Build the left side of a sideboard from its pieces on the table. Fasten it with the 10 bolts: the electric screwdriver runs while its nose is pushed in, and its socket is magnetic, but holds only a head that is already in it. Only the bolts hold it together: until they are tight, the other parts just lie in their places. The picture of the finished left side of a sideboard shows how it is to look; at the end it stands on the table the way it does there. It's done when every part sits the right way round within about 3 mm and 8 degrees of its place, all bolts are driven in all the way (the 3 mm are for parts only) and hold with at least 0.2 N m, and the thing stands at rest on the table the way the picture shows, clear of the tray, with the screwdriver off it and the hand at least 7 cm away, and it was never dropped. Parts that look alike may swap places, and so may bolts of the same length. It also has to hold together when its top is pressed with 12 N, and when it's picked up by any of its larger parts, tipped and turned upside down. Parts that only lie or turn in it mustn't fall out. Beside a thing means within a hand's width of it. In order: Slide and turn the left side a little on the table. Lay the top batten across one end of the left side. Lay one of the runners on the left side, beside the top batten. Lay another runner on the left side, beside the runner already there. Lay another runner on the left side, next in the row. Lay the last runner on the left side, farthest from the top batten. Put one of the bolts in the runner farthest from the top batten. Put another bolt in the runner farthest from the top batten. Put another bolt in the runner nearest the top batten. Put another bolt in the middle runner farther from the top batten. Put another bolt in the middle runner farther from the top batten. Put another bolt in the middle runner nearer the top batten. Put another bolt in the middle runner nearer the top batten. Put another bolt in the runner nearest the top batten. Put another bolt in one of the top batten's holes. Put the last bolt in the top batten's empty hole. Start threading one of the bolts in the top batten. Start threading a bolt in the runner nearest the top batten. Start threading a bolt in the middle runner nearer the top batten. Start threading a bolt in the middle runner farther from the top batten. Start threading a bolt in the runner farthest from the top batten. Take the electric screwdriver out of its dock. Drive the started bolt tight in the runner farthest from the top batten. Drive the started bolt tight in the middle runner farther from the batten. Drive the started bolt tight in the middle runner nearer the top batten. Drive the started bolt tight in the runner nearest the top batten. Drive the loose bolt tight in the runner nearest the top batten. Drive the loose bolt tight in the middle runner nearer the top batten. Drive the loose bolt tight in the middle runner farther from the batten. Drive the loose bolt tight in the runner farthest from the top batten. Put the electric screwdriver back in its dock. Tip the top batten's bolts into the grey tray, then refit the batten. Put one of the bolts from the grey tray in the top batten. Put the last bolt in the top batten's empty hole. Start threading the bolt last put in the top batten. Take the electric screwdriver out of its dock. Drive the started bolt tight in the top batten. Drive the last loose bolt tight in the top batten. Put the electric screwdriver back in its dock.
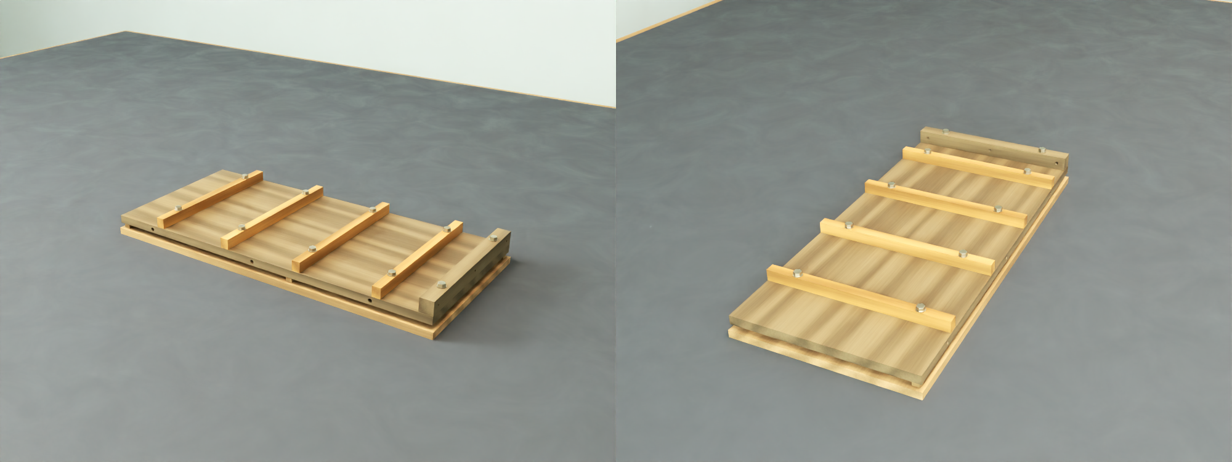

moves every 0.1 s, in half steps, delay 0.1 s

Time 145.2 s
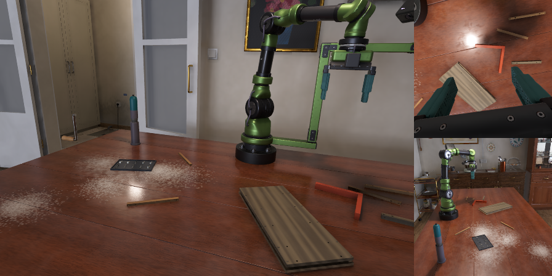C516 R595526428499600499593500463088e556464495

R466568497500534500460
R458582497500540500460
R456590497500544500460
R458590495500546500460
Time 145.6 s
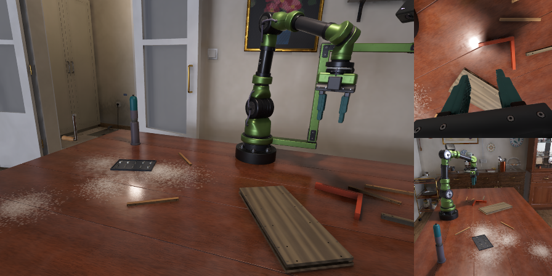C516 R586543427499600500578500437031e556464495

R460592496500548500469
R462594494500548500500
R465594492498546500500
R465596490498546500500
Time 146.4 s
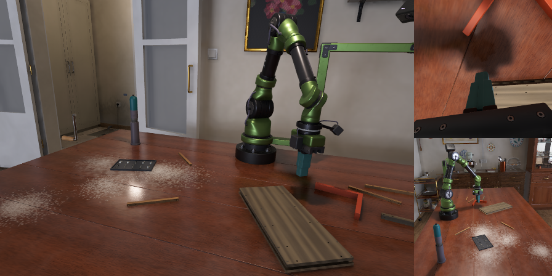C516 R572584424500600500523500403000e562469475

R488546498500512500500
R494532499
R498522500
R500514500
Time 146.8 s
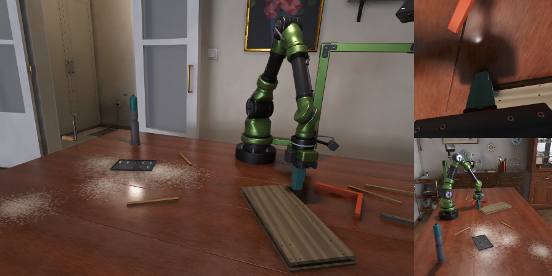C516 R570592424500600500517500402000e563472469

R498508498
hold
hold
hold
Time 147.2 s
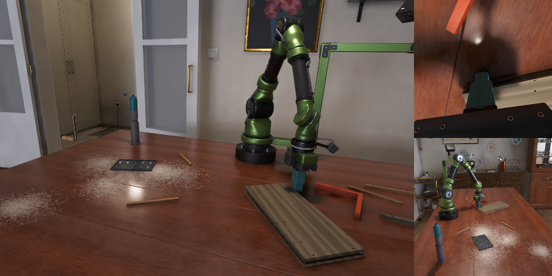C516 R570593424500600500518500402000e563472468

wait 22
R496500499
R494500501
R490500500
R486502500
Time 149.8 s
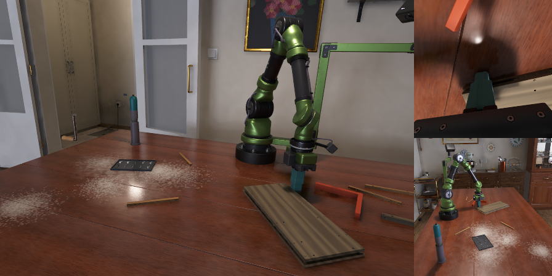C516 R569593424500600500518500402000e563472468

R482502497
R480502499
R478500498500498500500
R476500500500496502500
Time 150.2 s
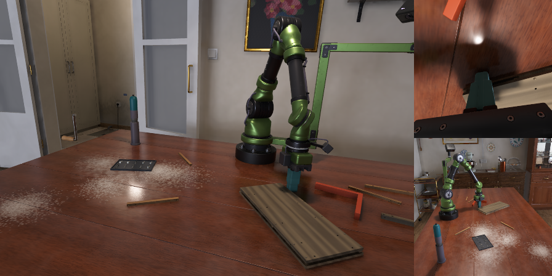C516 R565593424500600500518500402000e561472468

R475500504500494502500
R475502506500492500500
R471502505500492500500
R468502507500492502500
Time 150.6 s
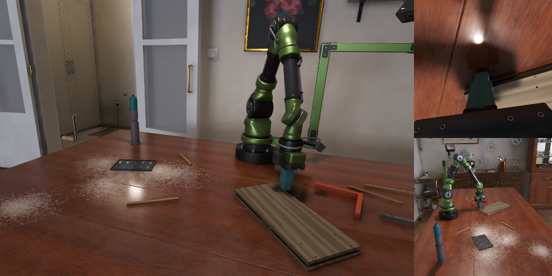C516 R560593425500600500524500403000e558471468

R472502508500490502500
R473502506500490502500
R473502506500492500500
R471502505500492500500
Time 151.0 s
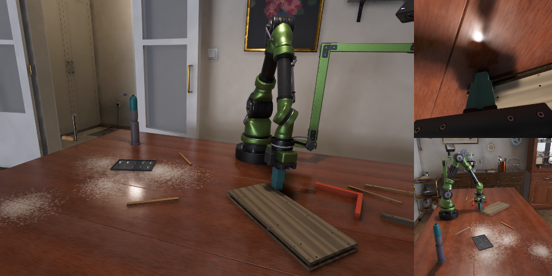C516 R554593426500600499531499405000e556471469

R471502503500492500500
R469502503502492502500
R469500503502490502500
R473500502500490500500
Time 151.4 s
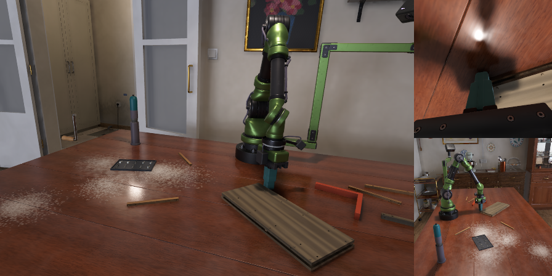C516 R549593427500600500536500407000e554471469

R474500500500492500500
R471498501500492500500
R471500501500492500500
R471500501500492500500
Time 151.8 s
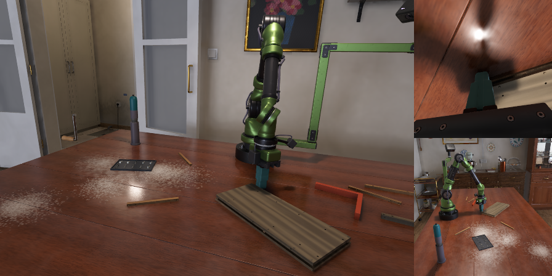C516 R542593427500600500543500410000e550471470

R470502499500492502500
R472502499500490502500
R474502498500492500500
R478504498500494500500
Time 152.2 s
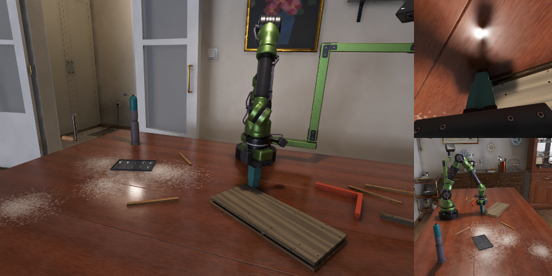C516 R536593427500600500549500413000e547471469

R484502499500496502500
R490500498500496502500
R496500497500498500500
hold
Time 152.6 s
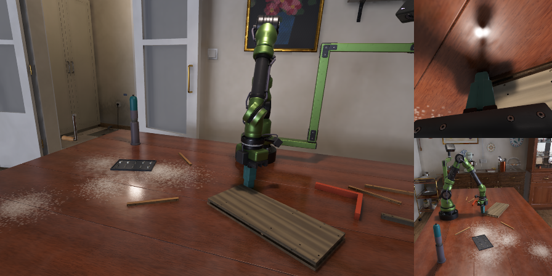C516 R534593427500600500552500414000e546471469

hold
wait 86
R502498500
R502494500
R506486503
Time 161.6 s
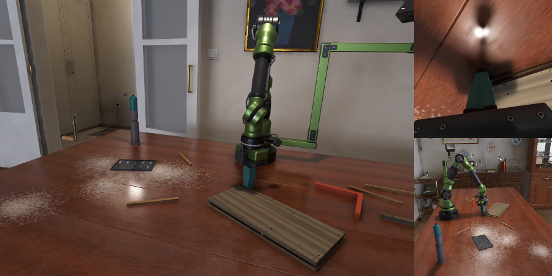C516 R534593427500600500552500414000e547471469

R508476503500498500500
R513470494500492500500
R520470477500482500500
R525474455500470500500
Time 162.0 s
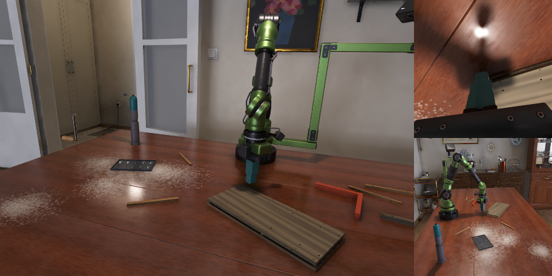C516 R537587425500600500557500418000e548469474

R533478434500456500500
R539484419500446500500
R543486410500442500500
R546486406500440500500
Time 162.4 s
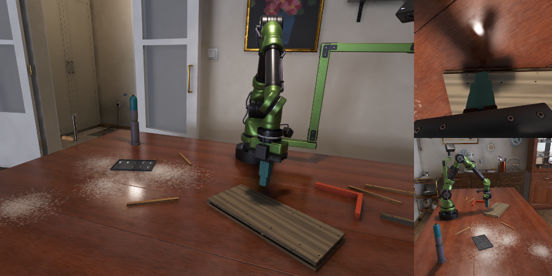C516 R545582408499600500584500446000e549472466

R547486408500440500500
R545490410500440500500
R545496410498438500500
R545504410498438500500
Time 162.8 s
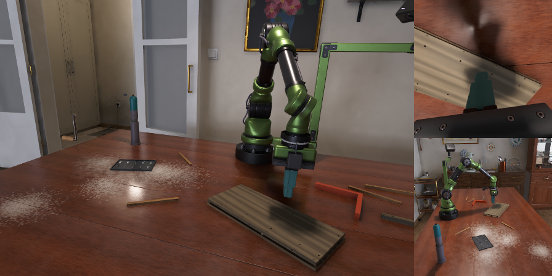C516 R555580388499600500599501490000e550481453

R545512412500440500500
R545516412500440500500
R545514412498440500500
R544514416498442500500
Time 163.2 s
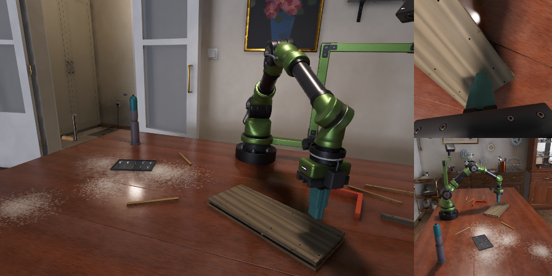C516 R565583369499600500594501535000e552496439

R538518425498446500500
R530524440498456500500
R519528458498472500500
R512528476498484500500
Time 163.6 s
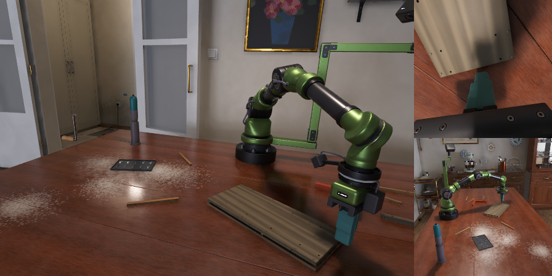C516 R572588356499600500578501563000e557513430

R504526488
R501522496500498500500
R500516498
R500508498
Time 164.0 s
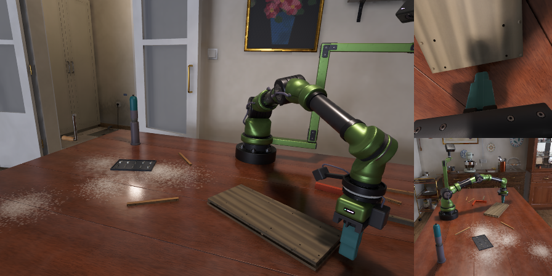C516 R572593354499600500575500566000e558517428

hold
hold
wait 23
R500500502
R497500504
